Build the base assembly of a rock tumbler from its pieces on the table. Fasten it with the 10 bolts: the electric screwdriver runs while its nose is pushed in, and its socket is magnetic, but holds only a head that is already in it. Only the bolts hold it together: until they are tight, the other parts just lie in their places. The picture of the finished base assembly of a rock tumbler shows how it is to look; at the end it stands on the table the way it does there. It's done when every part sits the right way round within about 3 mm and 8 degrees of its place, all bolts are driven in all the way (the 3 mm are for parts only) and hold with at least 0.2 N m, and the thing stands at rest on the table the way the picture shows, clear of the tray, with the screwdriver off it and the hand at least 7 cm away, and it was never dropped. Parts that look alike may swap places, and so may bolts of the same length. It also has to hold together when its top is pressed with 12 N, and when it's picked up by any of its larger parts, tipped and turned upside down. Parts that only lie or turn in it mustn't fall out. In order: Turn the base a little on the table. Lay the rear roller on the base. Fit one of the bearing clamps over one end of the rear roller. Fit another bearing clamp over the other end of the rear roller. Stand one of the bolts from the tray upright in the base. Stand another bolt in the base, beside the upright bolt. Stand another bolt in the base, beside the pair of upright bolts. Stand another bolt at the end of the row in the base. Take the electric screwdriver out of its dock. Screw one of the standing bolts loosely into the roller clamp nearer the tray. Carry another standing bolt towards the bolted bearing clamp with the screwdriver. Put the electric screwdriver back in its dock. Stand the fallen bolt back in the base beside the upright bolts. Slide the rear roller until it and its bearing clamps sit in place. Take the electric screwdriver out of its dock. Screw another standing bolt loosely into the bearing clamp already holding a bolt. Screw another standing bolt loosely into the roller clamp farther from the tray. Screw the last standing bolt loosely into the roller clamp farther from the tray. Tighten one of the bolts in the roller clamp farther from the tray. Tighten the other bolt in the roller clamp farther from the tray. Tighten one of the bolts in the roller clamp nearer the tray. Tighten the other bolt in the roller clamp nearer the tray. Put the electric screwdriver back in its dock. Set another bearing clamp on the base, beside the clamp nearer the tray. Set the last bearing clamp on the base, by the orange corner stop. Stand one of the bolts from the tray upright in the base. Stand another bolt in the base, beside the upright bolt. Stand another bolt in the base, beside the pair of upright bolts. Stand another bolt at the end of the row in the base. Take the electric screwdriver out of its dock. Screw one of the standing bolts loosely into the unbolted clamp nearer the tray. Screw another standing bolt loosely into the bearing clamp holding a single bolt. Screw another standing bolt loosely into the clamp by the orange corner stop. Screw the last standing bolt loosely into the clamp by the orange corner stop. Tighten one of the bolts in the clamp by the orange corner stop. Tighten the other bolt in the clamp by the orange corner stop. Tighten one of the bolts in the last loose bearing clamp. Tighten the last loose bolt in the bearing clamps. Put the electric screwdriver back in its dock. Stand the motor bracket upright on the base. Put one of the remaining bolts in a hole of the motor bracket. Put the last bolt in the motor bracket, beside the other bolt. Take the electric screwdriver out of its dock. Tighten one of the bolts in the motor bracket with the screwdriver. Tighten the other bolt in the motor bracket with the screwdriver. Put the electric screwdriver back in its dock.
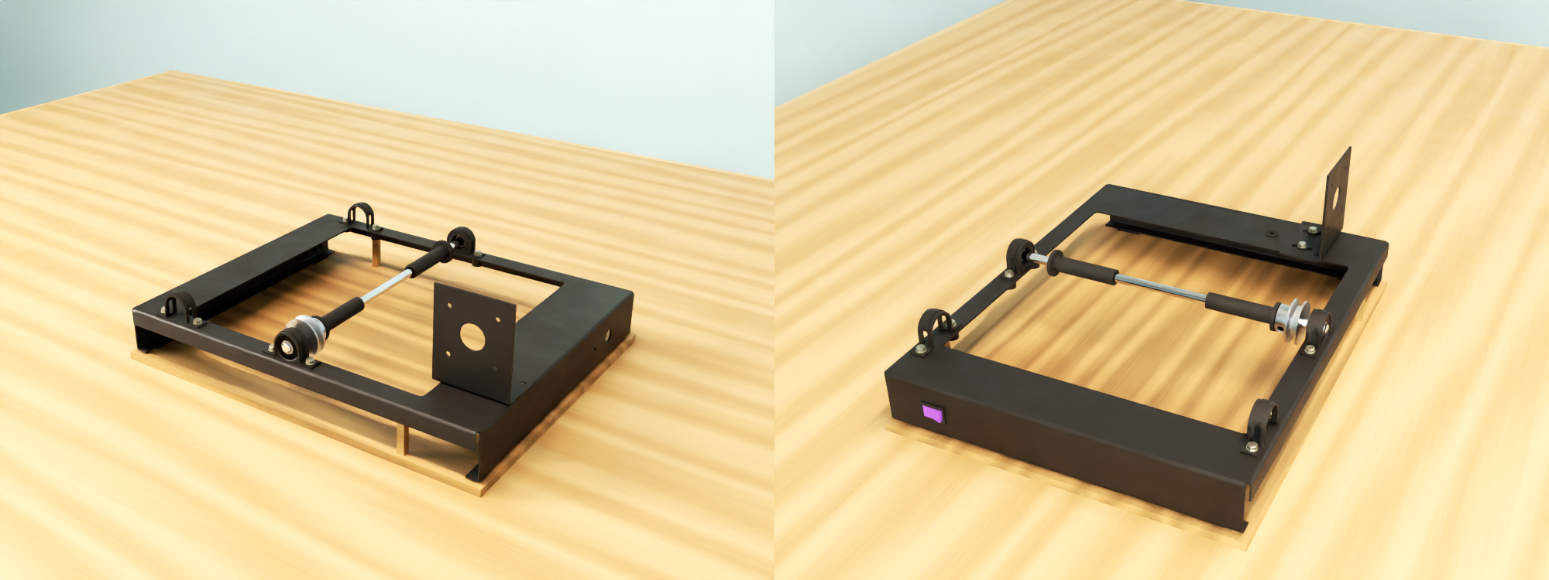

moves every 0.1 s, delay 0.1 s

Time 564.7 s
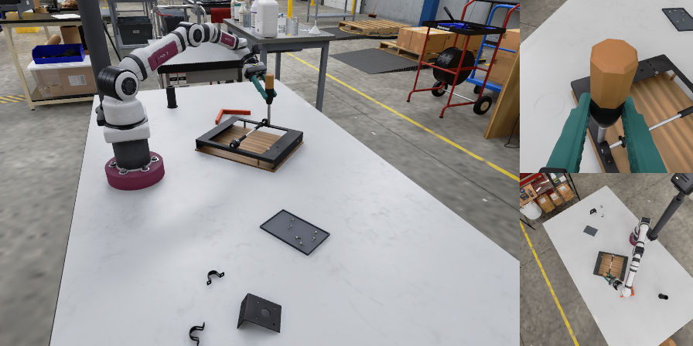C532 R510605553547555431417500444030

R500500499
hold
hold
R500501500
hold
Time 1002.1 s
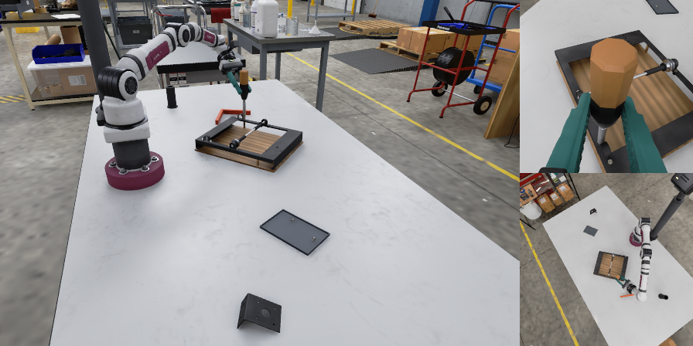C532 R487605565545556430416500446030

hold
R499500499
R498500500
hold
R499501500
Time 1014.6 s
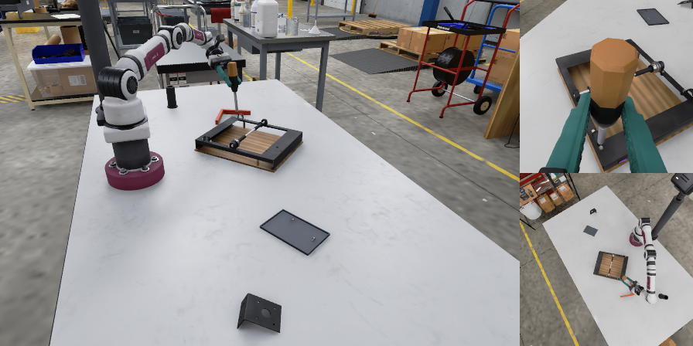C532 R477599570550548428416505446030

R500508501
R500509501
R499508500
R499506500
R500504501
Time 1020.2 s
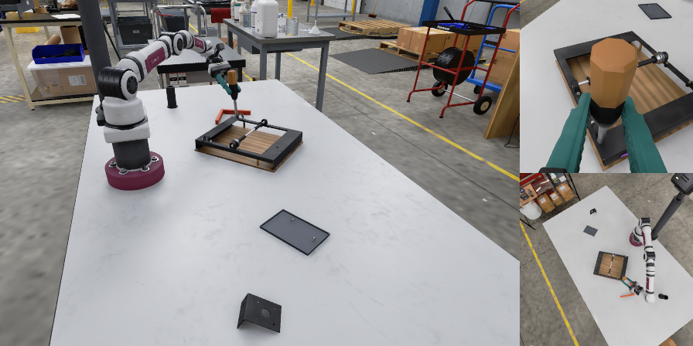C532 R477607570550547428416505445030

hold
hold
R500501500
R500499500
R500498500
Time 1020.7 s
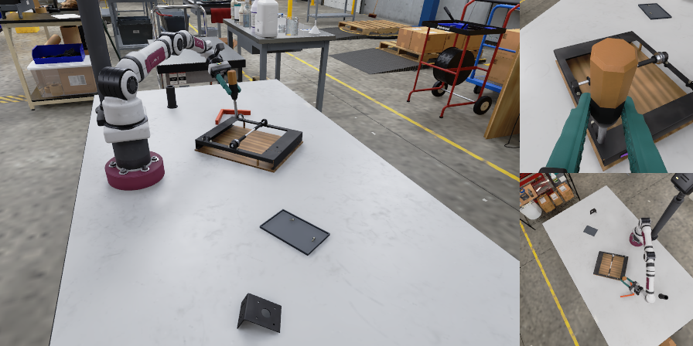C532 R477606570550547428416505445030

R500499500
R496500499501500497500
R492501498502500492500
R490501498502500490500
R490501497502501490500
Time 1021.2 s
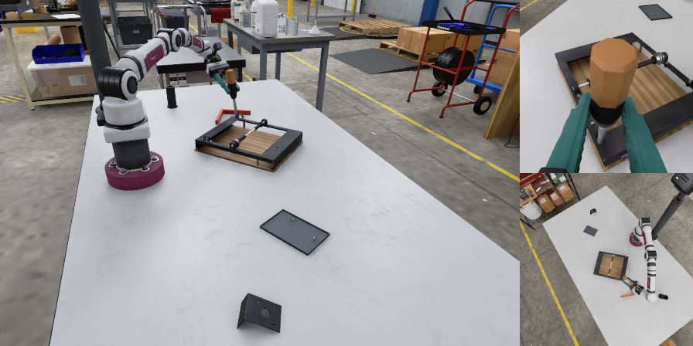C532 R475606570553546429417511445030

R490502497502501490500
R490502497502500490500
R490502497502500490500
R490503498502501491500
R493499498501501494500
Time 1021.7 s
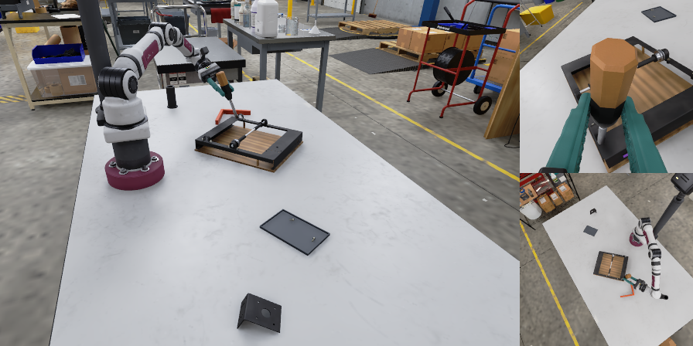C532 R470607568562537431422529445030

R496496499
R498495499
hold
hold
hold
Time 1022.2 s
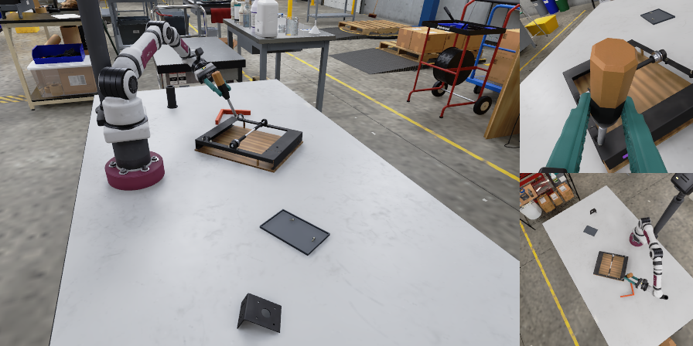C532 R468606568563535431423534446030

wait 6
R500497500
R499491499500500501500
R501485498501500503500
R506482497501500506500
R512482497500500510500
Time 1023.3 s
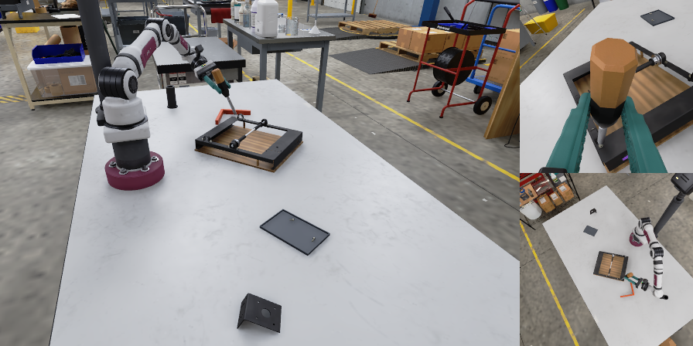C532 R468602568563536431422533446030

R519484497500500513500
R524489496501499514500
R526494495501497515500
R526498495501496514500
R524502496501496513500
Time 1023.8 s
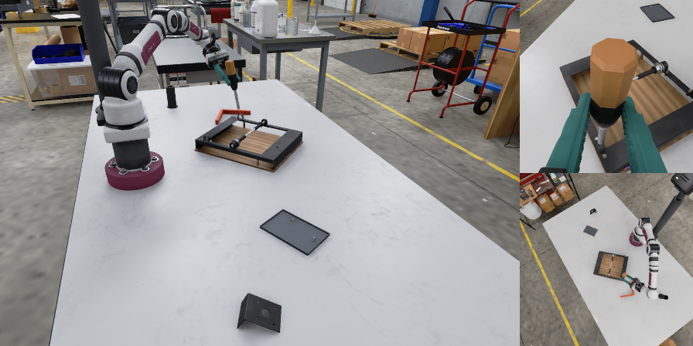C532 R478596566553551432417514446030

R521505497500496512500
R518508497500496510500
R513508497500497507500
hold
hold
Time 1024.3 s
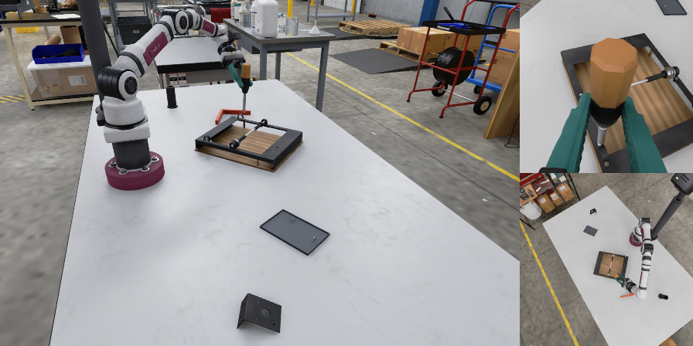C532 R488599564545562436420497441030

R500500500500500500500
R500500500
hold
hold
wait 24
R500501500
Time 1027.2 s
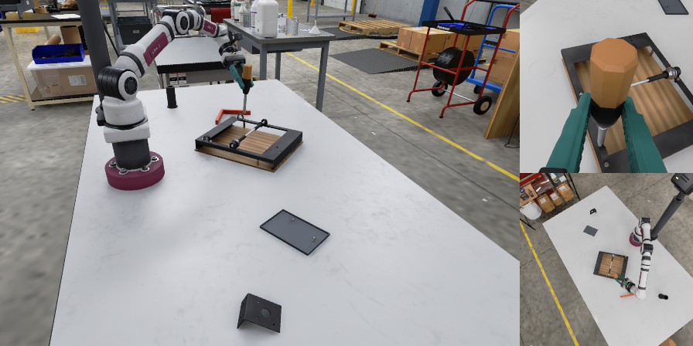C532 R489599563545562436420496440030

R500505500
R499509501
R499509501
R500507501
R500505500
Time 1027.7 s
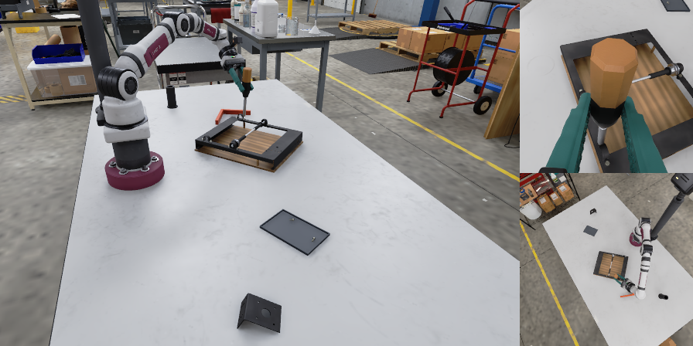C532 R489603564545562436420496440030

R500503500
R500501500
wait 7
R500500500
R500501500
R500503500
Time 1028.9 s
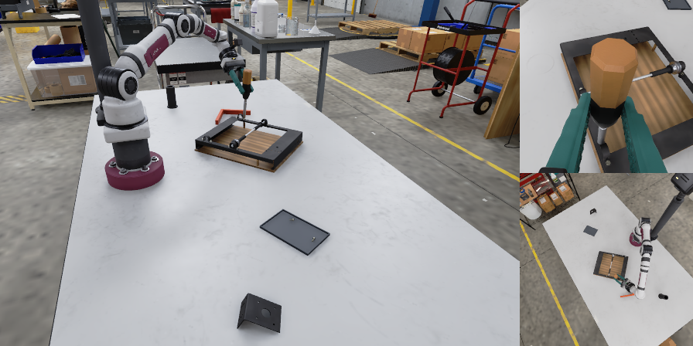C532 R489604564545562436420496440030

R500504500
R500503500
R500504500
hold
hold
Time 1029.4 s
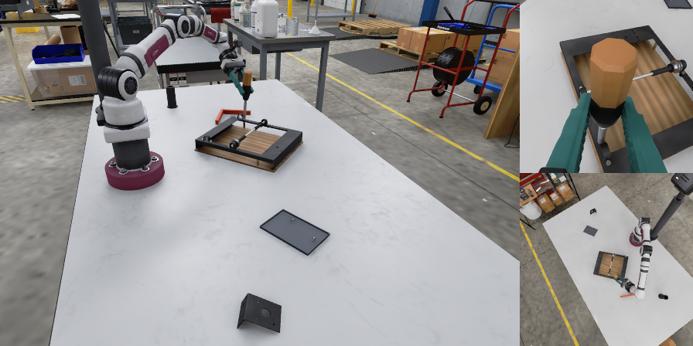C532 R489605564545562436420496440030

R500502500
R500503500
hold
hold
R500503500
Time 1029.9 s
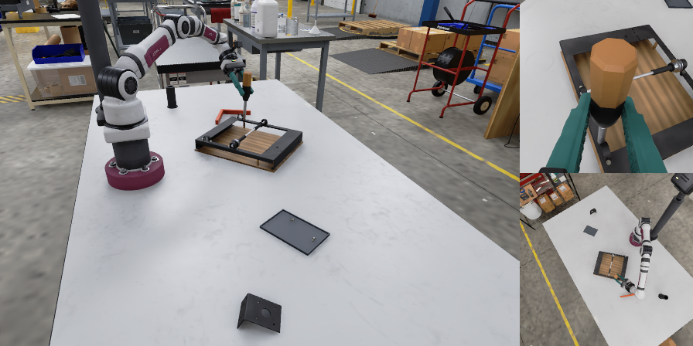C532 R489606564545562436420496440030

hold
hold
R500503499
hold
hold
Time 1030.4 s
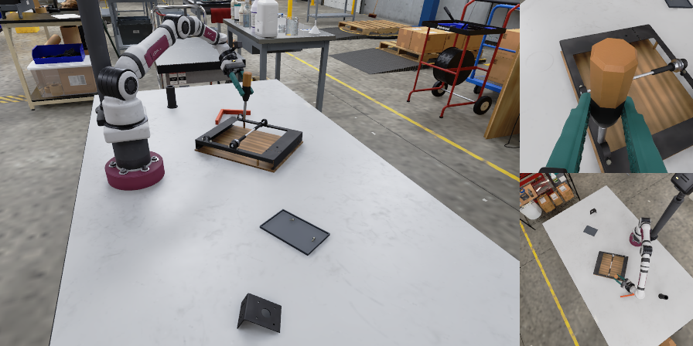C532 R489606564545562436420496440030

hold
R500503500
hold
hold
hold
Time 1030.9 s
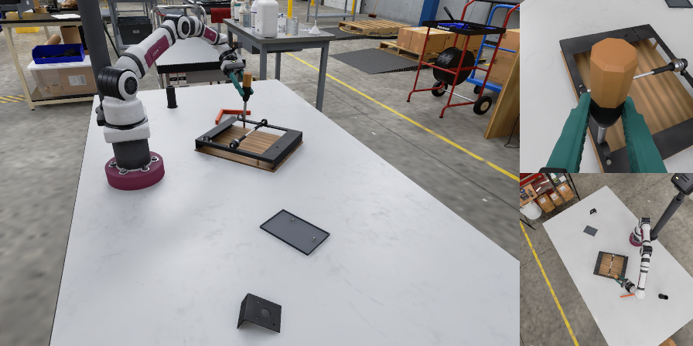C532 R489607564545562436420496440030

R500503499
hold
R500503500
hold
R500503500
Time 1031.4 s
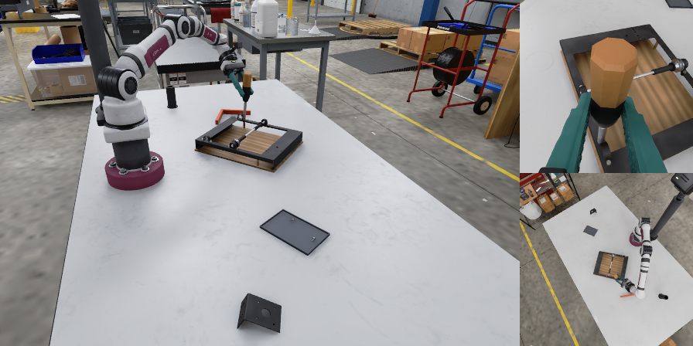C532 R489607564546562436420496440030

R500504499
hold
hold
R500503500
hold
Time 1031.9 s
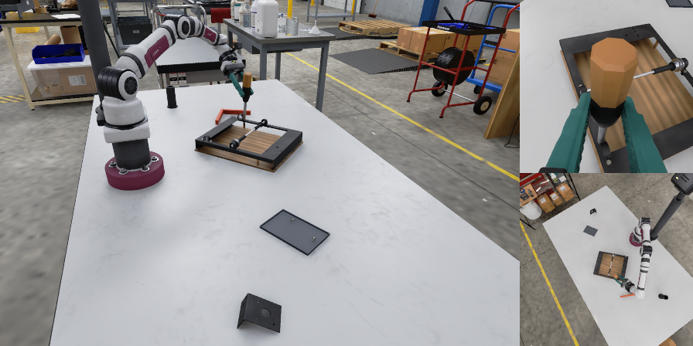C532 R489607564545562436420496440030

hold
hold
hold
hold
hold
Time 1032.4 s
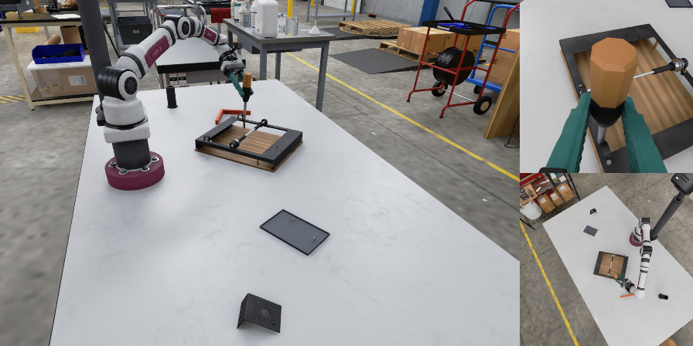C532 R489607564545562436420496440030

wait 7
R500500500
R500498500
R500498500
R502500499501500502500
R505501497503500505500
R508502496505500508500
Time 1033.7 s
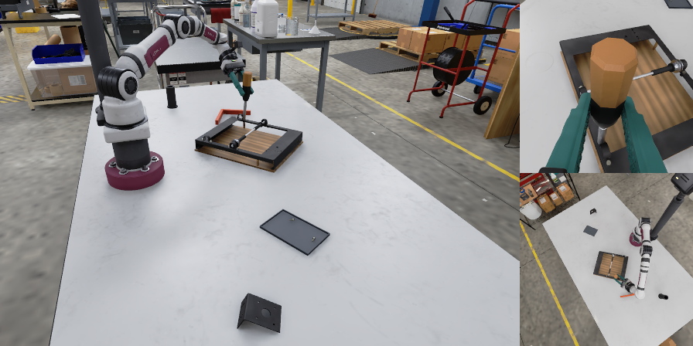C532 R489606564544562436420496440030

R509502495505500509500
R508503495505500509500
R508503496505500509500
R508503496504500509500
R508504496505500509500
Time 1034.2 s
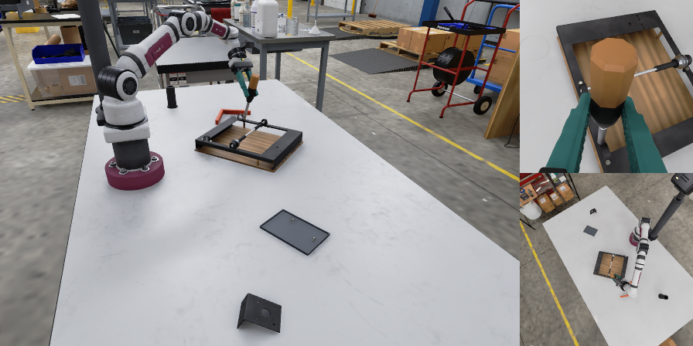C532 R493607561533575442421488440030

R507502496504499507500
R505498498502499503500
R503495499
R501495499500500500500
hold
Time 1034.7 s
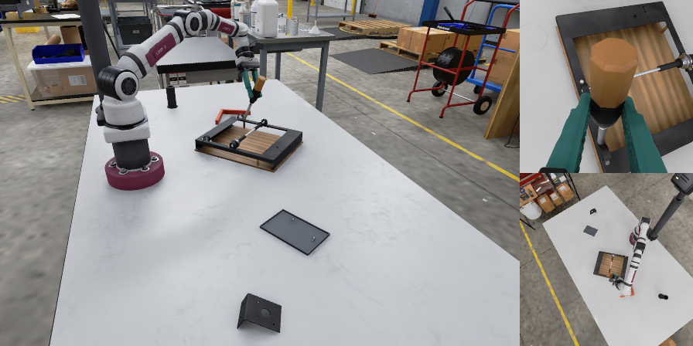C532 R496608560525581447423483439030

hold
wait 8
R500496499500501500500
R499491496500502500500
R496486490499505500500
R490484483498509500500
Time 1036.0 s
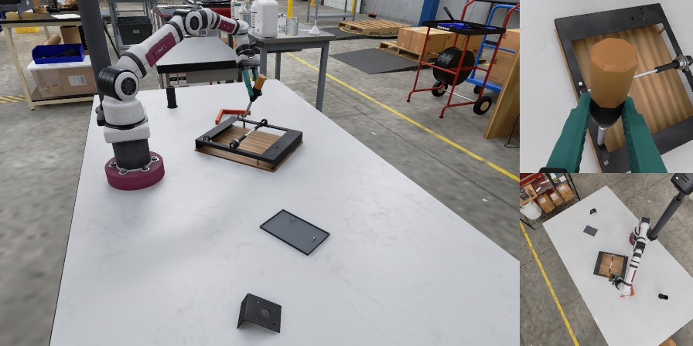C532 R496605559524581446422483440030

R483486477497513499500
R477489472497516499500
R475492469496518499500
R474493468495518499500
R474494468494518499500
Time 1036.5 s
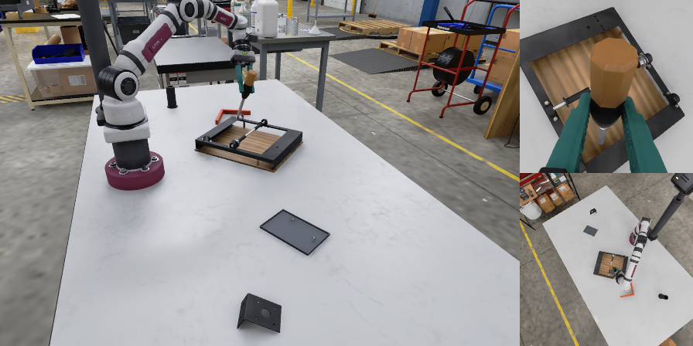C532 R488599547512579439410483460030

R475496469494519499500
R476497470493519499500
R475498471493518498500
R475499471492517498500
R476499470491517498500
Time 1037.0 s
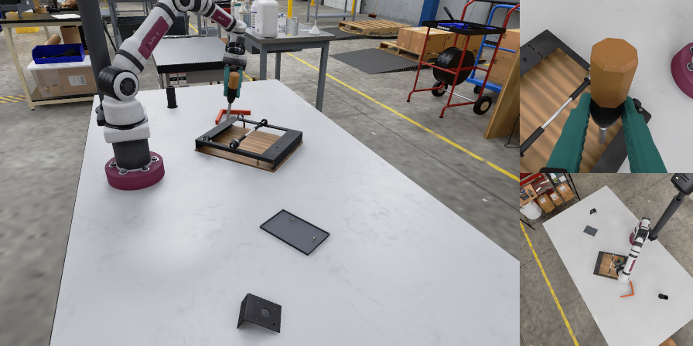C532 R475597530493572431402484493030

R477500471491517499500
R478501473491516499500
R480502476490515499500
R483503481491513499500
R488503487493509500500
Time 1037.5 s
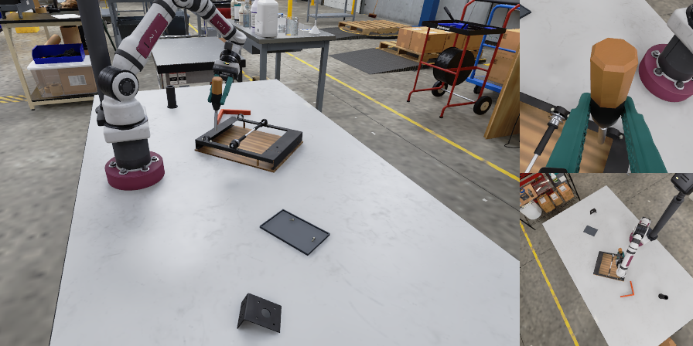C532 R463598516475561425403489523030

hold
hold
R500500500
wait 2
R500499500
hold
R500499500500501500500
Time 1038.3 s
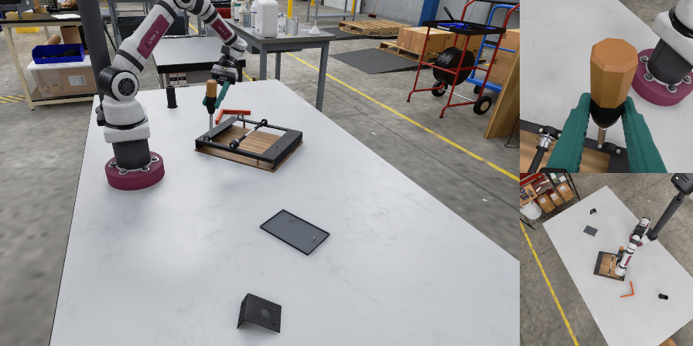C532 R460599512469556424406491532030

hold
R500500500500500500500
hold
hold
R500499500
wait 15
R500502500
R500507501
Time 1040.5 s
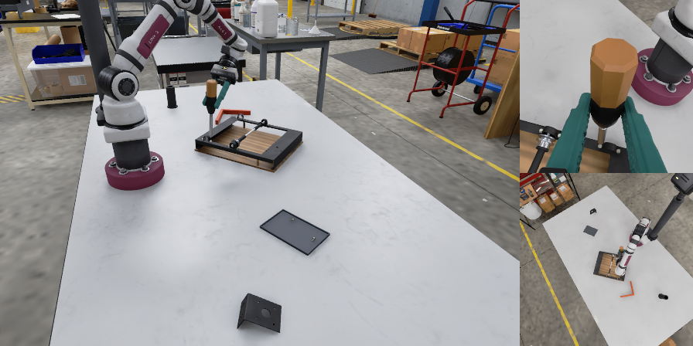C532 R460599512468557424406491532030

R499509501
R499508501
R500506501
R500505501
R500503501
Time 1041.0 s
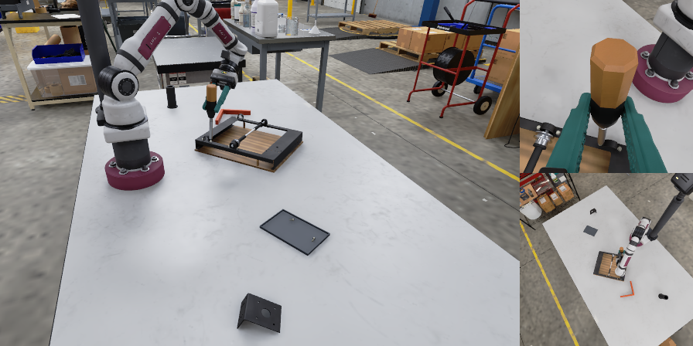C532 R460603513468556424406491532030

hold
R500500500
hold
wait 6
R500501500
R500502500
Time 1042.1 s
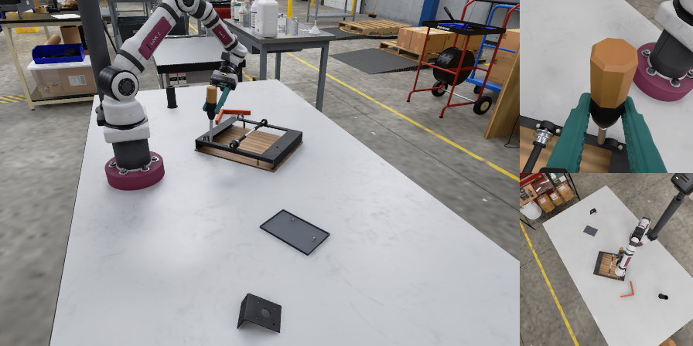C532 R460604513469557424406491532030

R500502500
R500503500
R500503500
R500503500
hold
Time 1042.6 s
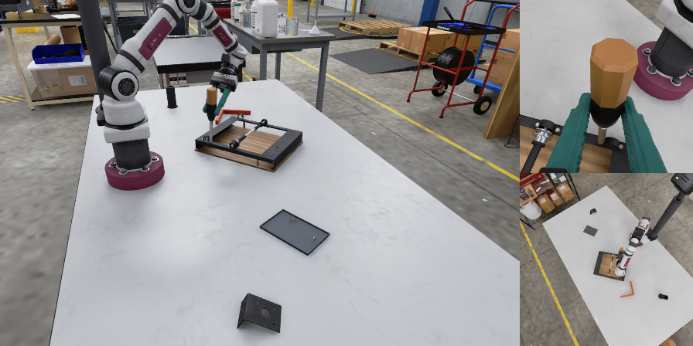C532 R460605513468556424406491532030

hold
hold
hold
R500502500
hold
hold
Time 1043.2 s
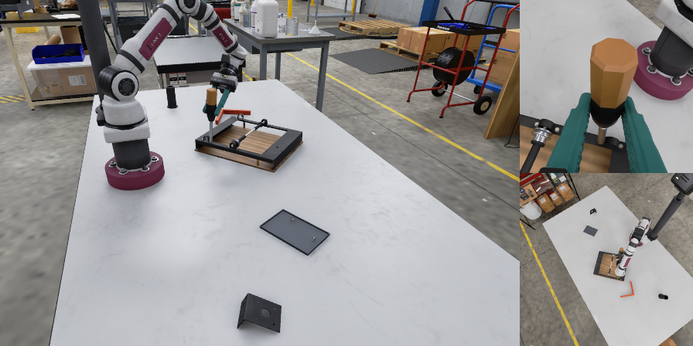C532 R460606513468556424406491532030

hold
R501502500
hold
hold
hold
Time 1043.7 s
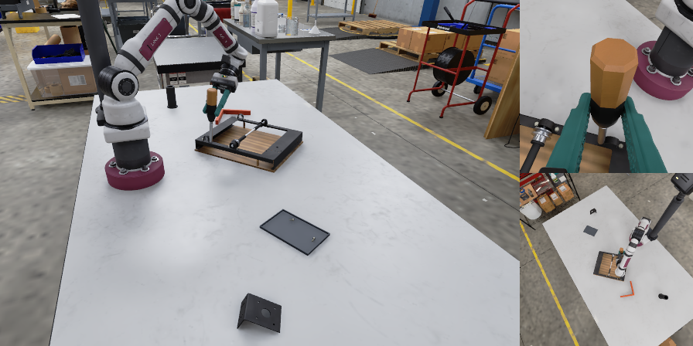C532 R460606513468556424406490532030

hold
R500502500
hold
hold
hold
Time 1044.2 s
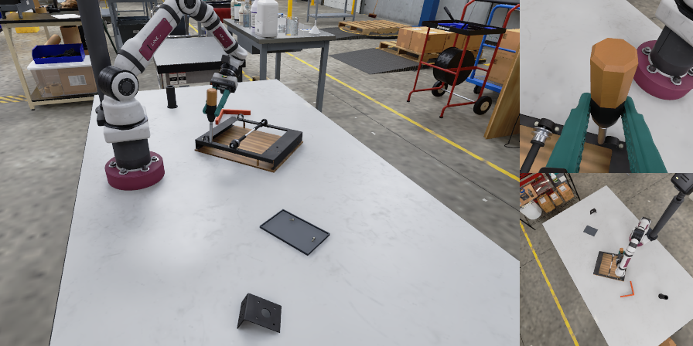C532 R460606513468556424406491532030

R501502499
hold
R500502500
R500502500
hold
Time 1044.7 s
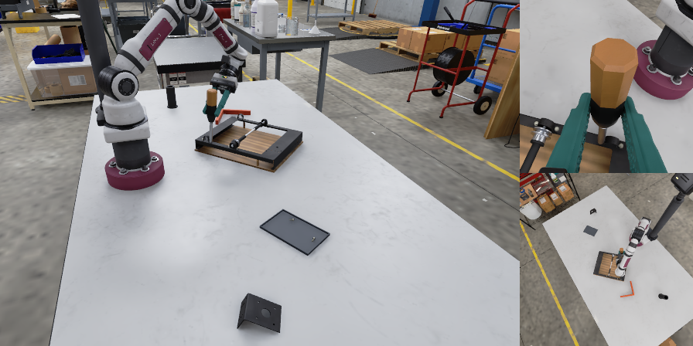C532 R460606513468556424406490532030

hold
hold
R500502500
hold
hold
